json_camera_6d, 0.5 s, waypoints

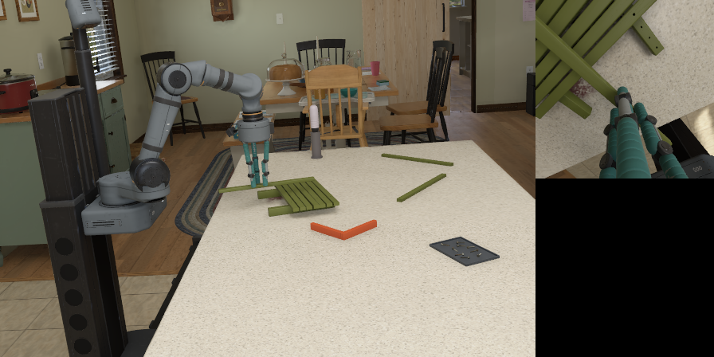R -29 10 1998, 9 96 27, 18 25 -95, 27. Base. Camera 631, -8 -96 -27
{"arm": {"position": [-0.029, 0.010, 1.998], "rotation": [0.980, -0.130, 0.153, 0.182, 0.248, -0.952], "gripper": 0.027}, "base": [0.000, 0.000, 0.000]}

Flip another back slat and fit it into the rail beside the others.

{"arm": {"position": [-0.005, 0.007, 1.992], "rotation": [0.742, -0.242, 0.625, 0.665, 0.142, -0.734], "gripper": 0.000}, "base": [0.000, -0.001, 0.000]}
